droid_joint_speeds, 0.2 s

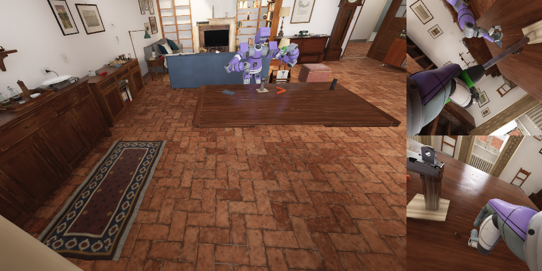R joints 80 43 -48 110 35 -81 64, 581 -153 824, 5 18 -98, 98 -19 1, 2, tips 17 35 106, 18 59 108, 6 44 74, -10 40 66. L joints 85 46 -13 109 91 -59 -101, 604 174 1147, 96 -25 -9, 25 96 8, 0, tips 14 -39 123, 17 -47 124, 7 -40 76, -10 -39 73. Torso joints 323. Base. Camera 2657 -526 1571, -80 -9 -59, -7 100 -5

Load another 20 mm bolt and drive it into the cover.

[-0.01, 0.00, 0.00, -0.01, -0.01, 0.01, 0.00, 0.98, 0.000, 0.000, 0.000, 0.000, 0.000, 0.000, 0.000, 0.000, 0.000, 0.000, 0.000, 0.000, 0.00, 0.00, 0.00, 0.00, 0.00, 0.00, 0.00, 1.00, 0.000, 0.000, 0.000, 0.000, 0.000, 0.000, 0.000, 0.000, 0.000, 0.000, 0.000, 0.000, 0.000, 0.000, 0.000, 0.00]
